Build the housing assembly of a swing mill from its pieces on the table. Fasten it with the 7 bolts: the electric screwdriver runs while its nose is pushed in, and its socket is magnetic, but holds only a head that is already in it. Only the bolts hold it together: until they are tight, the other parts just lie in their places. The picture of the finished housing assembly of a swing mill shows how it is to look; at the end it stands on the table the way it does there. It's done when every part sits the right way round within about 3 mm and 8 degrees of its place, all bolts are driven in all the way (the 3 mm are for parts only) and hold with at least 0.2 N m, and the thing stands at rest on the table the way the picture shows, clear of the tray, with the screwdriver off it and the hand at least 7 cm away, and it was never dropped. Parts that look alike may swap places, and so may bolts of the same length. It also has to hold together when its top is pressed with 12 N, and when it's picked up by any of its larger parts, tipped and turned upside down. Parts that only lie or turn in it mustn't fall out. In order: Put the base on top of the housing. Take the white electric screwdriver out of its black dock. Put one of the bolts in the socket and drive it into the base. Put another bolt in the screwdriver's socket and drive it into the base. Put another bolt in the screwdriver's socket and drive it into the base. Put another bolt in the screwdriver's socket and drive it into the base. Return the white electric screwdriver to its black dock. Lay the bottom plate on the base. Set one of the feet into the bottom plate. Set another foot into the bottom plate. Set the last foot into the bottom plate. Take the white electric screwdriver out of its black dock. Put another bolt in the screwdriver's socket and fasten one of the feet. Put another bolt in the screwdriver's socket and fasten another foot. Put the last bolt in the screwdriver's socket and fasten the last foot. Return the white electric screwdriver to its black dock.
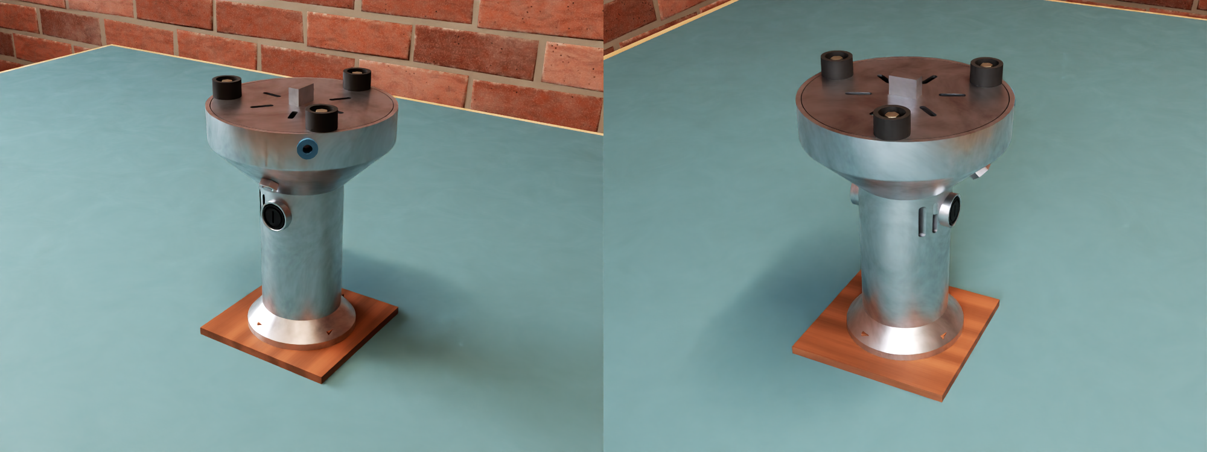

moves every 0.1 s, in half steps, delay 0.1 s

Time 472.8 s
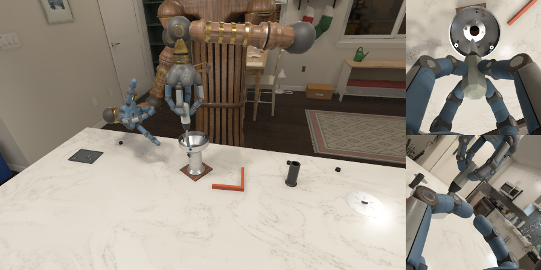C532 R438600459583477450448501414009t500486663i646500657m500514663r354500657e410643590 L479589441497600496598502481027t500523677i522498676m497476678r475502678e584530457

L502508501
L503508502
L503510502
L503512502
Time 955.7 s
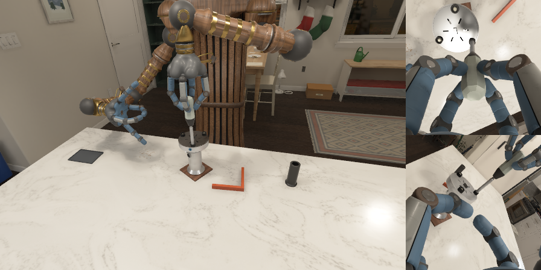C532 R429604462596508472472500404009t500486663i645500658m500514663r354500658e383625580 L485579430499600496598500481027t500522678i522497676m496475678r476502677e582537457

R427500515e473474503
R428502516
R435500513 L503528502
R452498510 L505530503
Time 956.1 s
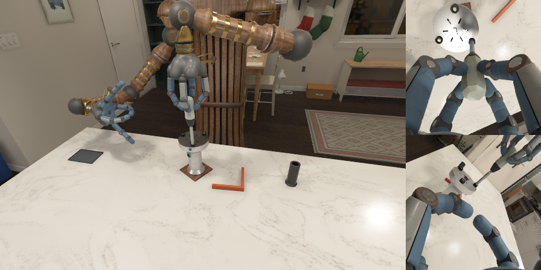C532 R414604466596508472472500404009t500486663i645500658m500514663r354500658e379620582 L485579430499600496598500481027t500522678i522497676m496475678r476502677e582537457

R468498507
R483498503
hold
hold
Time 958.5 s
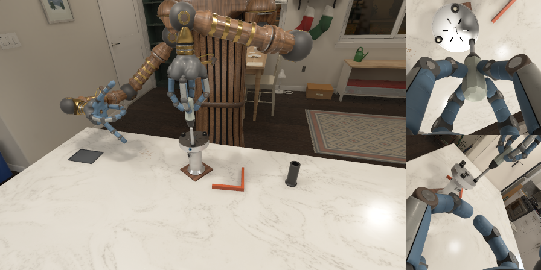C532 R405604467596508472472500404009t500486663i645500658m500514663r354500658e376618581 L485580430499600496598500481026t500521678i520495675m493475678r475504678e583537457

hold
hold
hold
hold
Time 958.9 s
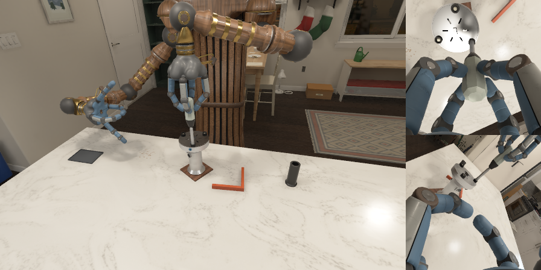C532 R405604467596508472472500404009t500486663i645500658m500514663r354500658e376618581 L485580430499600496598500481026t500521678i520495675m493475678r475504678e583537457

hold
hold
hold
hold
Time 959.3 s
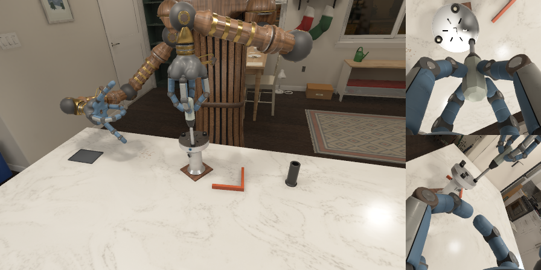C532 R405604467596508472472500404009t500486663i645500658m500514663r354500658e376618581 L485580430499600496598500481026t500521678i520495675m493475678r475504678e583537457

hold
hold
hold
hold
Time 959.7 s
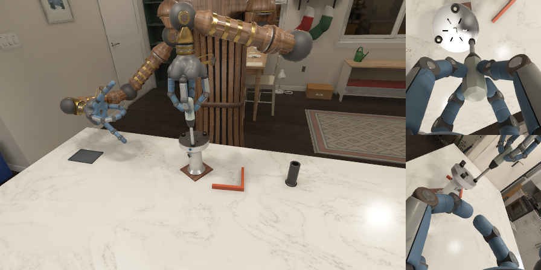C532 R405604467596508472472500404009t500486663i645500658m500514663r354500658e376618581 L485580430499600496598500481026t500521678i520495675m493475678r475504678e583537457

hold
hold
hold
hold
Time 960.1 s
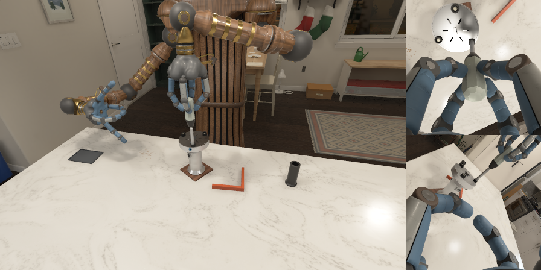C532 R405604467596508472472500404009t500486663i645500658m500514663r354500658e376618581 L485580430499600496598500481026t500521678i520495675m493475678r475504678e583537457

hold
hold
hold
hold
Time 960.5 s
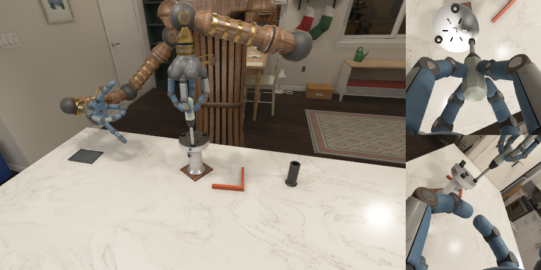C532 R405604467596508472472500404009t500486663i645500658m500514663r354500658e376618581 L485580430499600496598500481026t500521678i520495675m493475678r475504678e583537457

hold
hold
hold
hold
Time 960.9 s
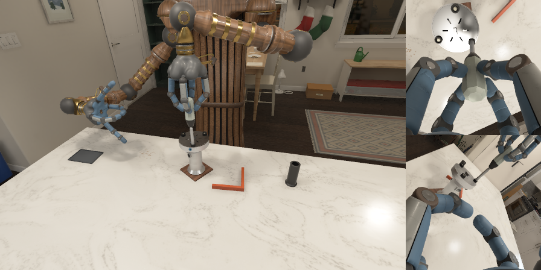C532 R405604467596508472472500404009t500486663i645500658m500514663r354500658e376618581 L485580430499600496598500481026t500521678i520495675m493475678r475504678e583537457

hold
hold
hold
hold
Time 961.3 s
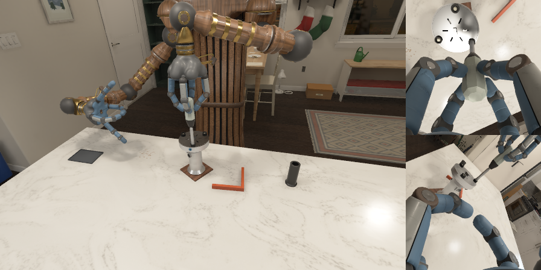C532 R405604467596508472472500404009t500486663i645500658m500514663r354500658e376618581 L485580430499600496598500481026t500521678i520495675m493475678r475504678e583537457

hold
hold
hold
hold
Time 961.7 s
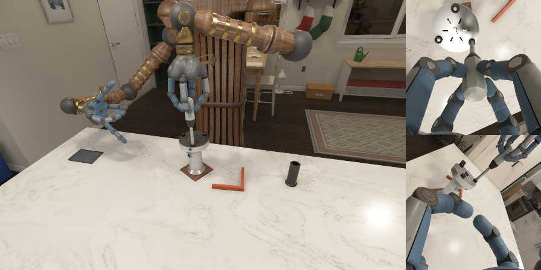C532 R405604467596508472472500404009t500486663i645500658m500514663r354500658e376618581 L485580430499600496598500481026t500521678i520495675m493475678r475504678e583537457

hold
hold
hold
hold
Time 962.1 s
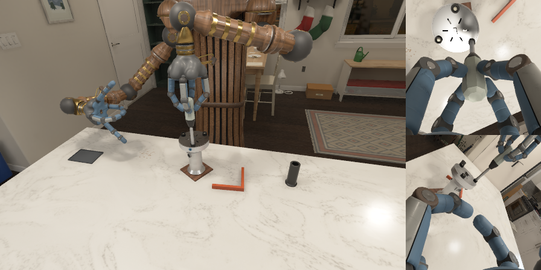C532 R405604467596508472472500404009t500486663i645500658m500514663r354500658e376618581 L485580430499600496598500481026t500521678i520495675m493475678r475504678e583537457

hold
hold
hold
hold
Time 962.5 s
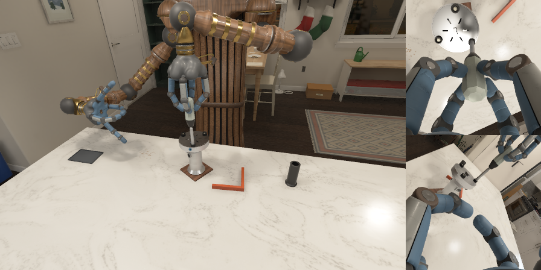C532 R405604467596508472472500404009t500486663i645500658m500514663r354500658e376618581 L485580430499600496598500481026t500521678i520495675m493475678r475504678e583537457

hold
hold
hold
hold
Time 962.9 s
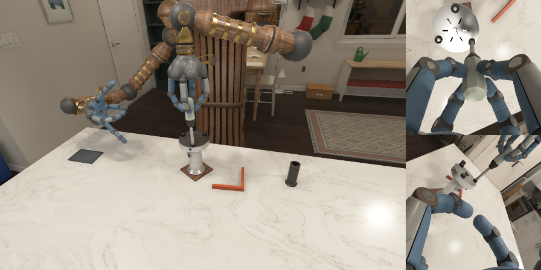C532 R405604467596508472472500404009t500486663i645500658m500514663r354500658e376618581 L485580430499600496598500481026t500521678i520495675m493475678r475504678e583537457

hold
hold
hold
hold
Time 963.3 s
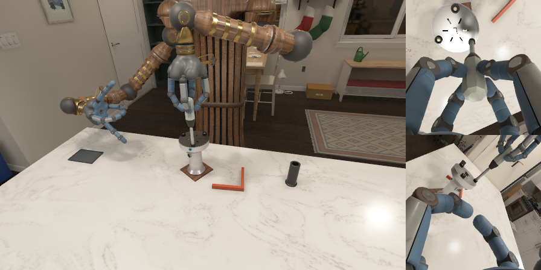C532 R405604467596508472472500404009t500486663i645500658m500514663r354500658e376618581 L485580430499600496598500481026t500521678i520495675m493475678r475504678e583537457

hold
hold
hold
hold
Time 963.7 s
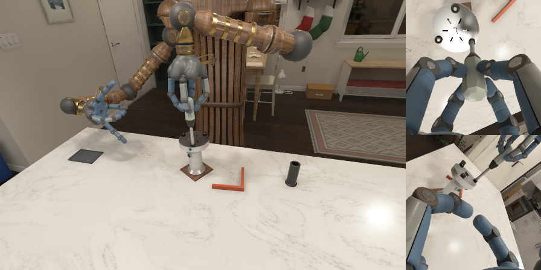C532 R405604467596508472472500404009t500486663i645500658m500514663r354500658e376618581 L485580430499600496598500481026t500521678i520495675m493475678r475504678e583537457

hold
hold
hold
hold
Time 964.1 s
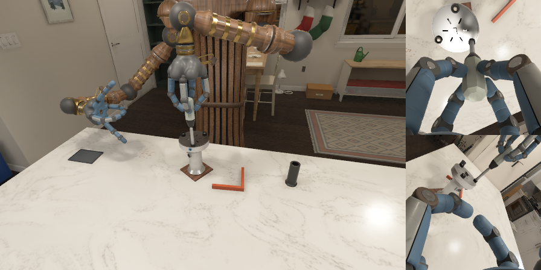C532 R405604467596508472472500404009t500486663i645500658m500514663r354500658e376618581 L485580430499600496598500481026t500521678i520495675m493475678r475504678e583537457

hold
hold
hold
hold
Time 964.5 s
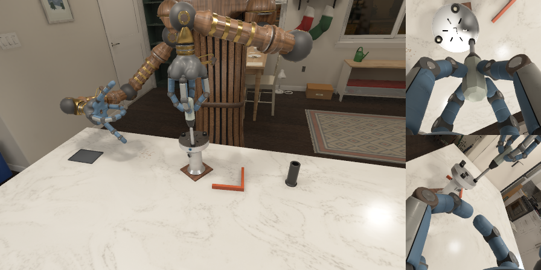C532 R405604467596508472472500404009t500486663i645500658m500514663r354500658e376618581 L485580430499600496598500481026t500521678i520495675m493475678r475504678e583537457

hold
hold
hold
hold
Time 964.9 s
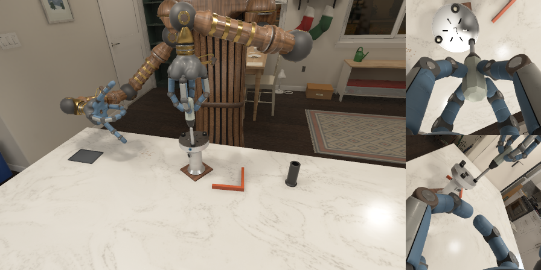C532 R405604467596508472472500404009t500486663i645500658m500514663r354500658e376618581 L485580430499600496598500481026t500521678i520495675m493475678r475504678e583537457

hold
hold
hold
hold
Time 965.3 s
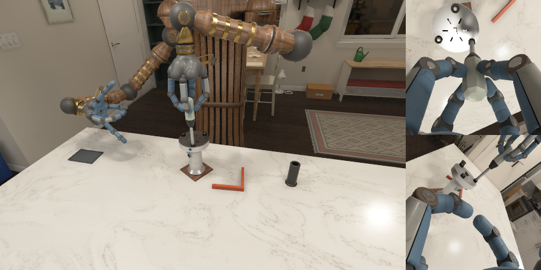C532 R405604467596508472472500404009t500486663i645500658m500514663r354500658e376618581 L485580430499600496598500481026t500521678i520495675m493475678r475504678e583537457

hold
hold
hold
hold
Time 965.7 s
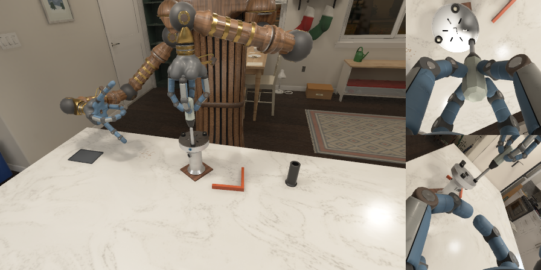C532 R405604467596508472472500404009t500486663i645500658m500514663r354500658e376618581 L485580430499600496598500481026t500521678i520495675m493475678r475504678e583537457

R502500501
hold
hold
hold
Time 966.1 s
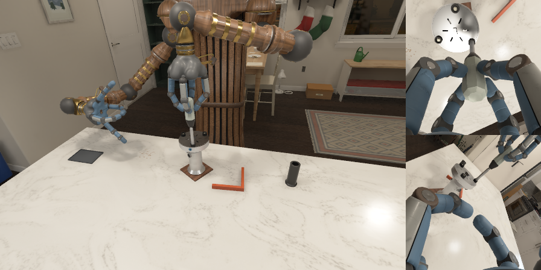C532 R405604467596508472472500404009t500486663i645500658m500514663r354500658e376618581 L485580430499600496598500481026t500521678i520495675m493475678r475504678e583537457

hold
hold
hold
hold
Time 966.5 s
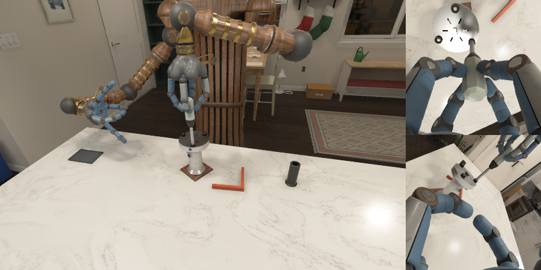C532 R405604467596508472472500404009t500486663i645500658m500514663r354500658e376618581 L485580430499600496598500481026t500521678i520495675m493475678r475504678e583537457

hold
hold
hold
hold
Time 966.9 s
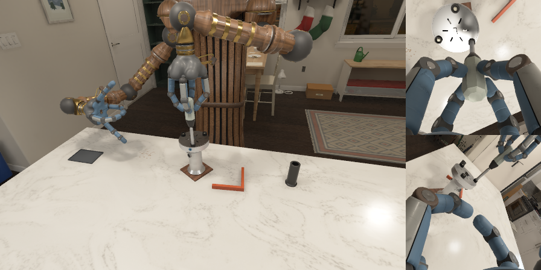C532 R405604467596508472472500404009t500486663i645500658m500514663r354500658e376618581 L485580430499600496598500481026t500521678i520495675m493475678r475504678e583537457

hold
hold
hold
hold
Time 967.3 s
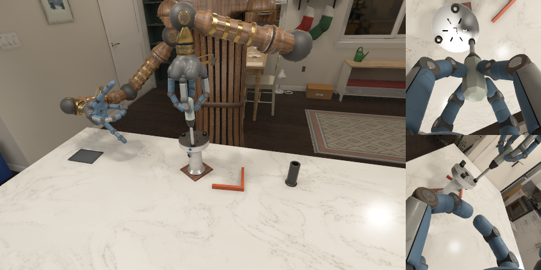C532 R405604467596508472472500404009t500486663i645500658m500514663r354500658e376618581 L485580430499600496598500481026t500521678i520495675m493475678r475504678e583537457

hold
hold
L504522501
L504486501e502464501
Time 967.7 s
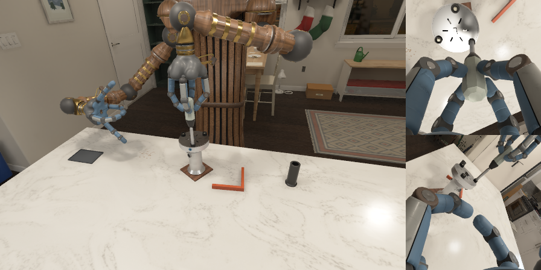C532 R405604467596508472472500404009t500486663i645500658m500514663r354500658e376618581 L485580430499600496598500481026t500521678i520495675m493475678r475504678e583537457

Re494492498 L510448500500500500500e514406507
L541430497499500502500i473504483e544386518
L573436497i471503481m504533479e566424521
L594464494r532498480
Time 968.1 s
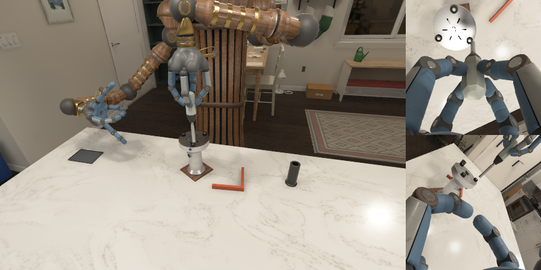C532 R405605467596508472472500404009t500486663i645500658m500514663r354500658e376618582 L488572429500600496598499481027t500522678i522497677m495475678r476503678e588522459

L601500492m503533479e582506515
L604516487
L607518486500500500500i471502480r532499480e586518523
L604518490m502533479
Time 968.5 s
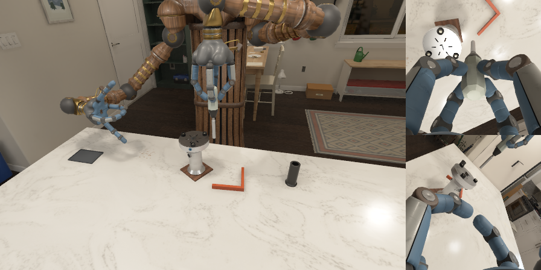C532 R405604467596508472472500404009t500486663i645500658m500514663r354500658e376618582 L509569426499600496598500481027t500522678i522497677m495475678r476503678e606520463

L602518490e577520526
L602516490i471502481
L603514491e570518532
L603516491
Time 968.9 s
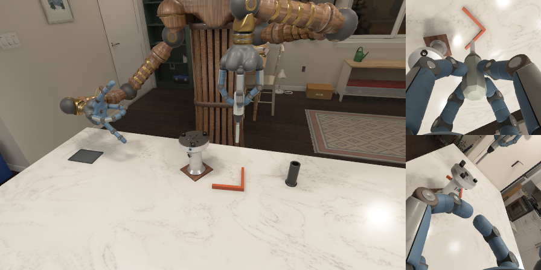C532 R405604467596508472472500404009t500486663i645500658m500514663r354500658e376617582 L531574424498600495598501481027t500522678i521496676m494475678r475504678e625524470

L604516494e568516539
L602520493i472502481
L601518487e556518539
L600518489
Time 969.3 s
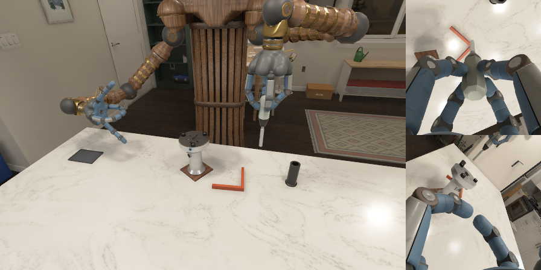C532 R405604467596508472472500404009t500486663i645500658m500514663r354500658e376617582 L554578421498600495598501481027t500522678i521496676m494475678r475504678e641528479

L599518491r533499480e551516542
L596520491
L589518494t501477486
L573524497i472502482e530516530
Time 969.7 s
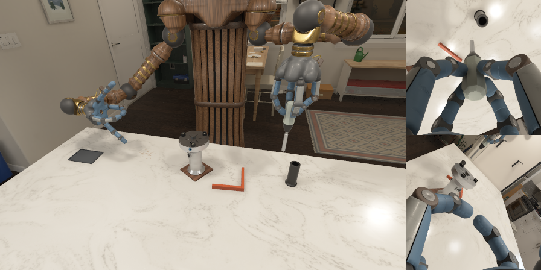C532 R405604467596508472472500404009t500486663i645500658m500514663r354500658e376617582 L575583419498600496598501481027t500522678i521496676m494475678r475504678e654533489

L554530499
L529528500
L509522501
L499514502t501477487
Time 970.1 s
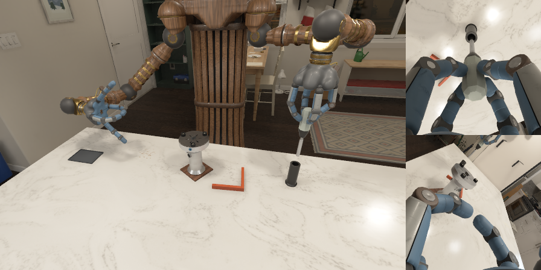C532 R406604467596509472472500404009t500486663i645500658m500514663r354500658e375618582 L587589418498600496598501481027t500522678i521495676m493475678r475504678e659537495

Lt501477487
hold
Lt501477486m503533479
Lt501477486
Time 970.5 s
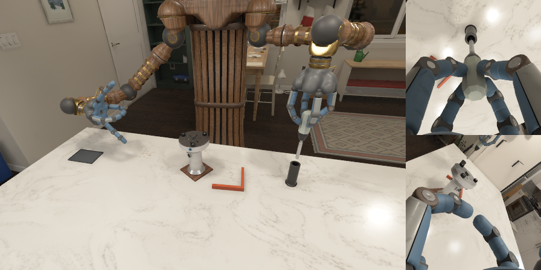C532 R405604467596508472472500404009t500486663i645500658m500514663r354500658e376618582 L587592418499600496598500481027t500522678i521495676m493475678r475504678e659538495

Lt501477486i472502482
Lt501477486
Lt501477486
Lt501477486
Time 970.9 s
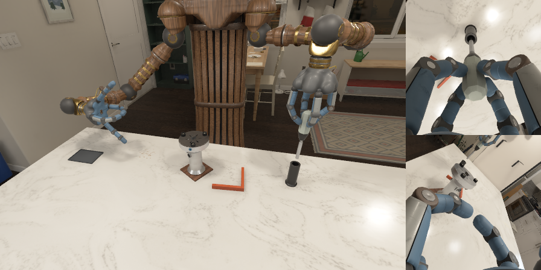C532 R405604467596508472472500404009t500486663i645500658m500514663r354500658e376618582 L587591418499600496598500481027t500522678i520495676m493475678r475504678e659538495

Lt501477486
Lt501477486
Lt501477486
Lt501477486
Lt501477486
Lt501477486
Lt501477486m504533480
Lt501477486
Lt501477486i473502482
Lt501477486
Lt501477486
Lt501477486
Lt501477486
Lt501477486
Lt501477486
Lt501477486r534498479
Lt501477486
Lt501477486
Lt501477486
Lt501477486i473503482
Lt501477486
Lt501477486
Lt501477486
Lt501477486
Lt501477486
Lt501477486
L501506506t501477486
L500520507t501477486
L501540506497500501500t501477486
